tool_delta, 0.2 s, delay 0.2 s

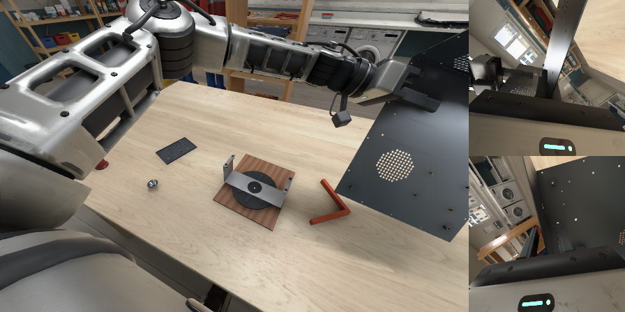R 445 93 265, 33 61 72, -37 78 -50, 34. L 361 156 290, 91 22 -35, 17 58 80, 1. Base. Head 25 45. Camera 502, 0 71 71, 100 0 0

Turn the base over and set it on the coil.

R499500477 L499499499501499499499 B500500500 E499500
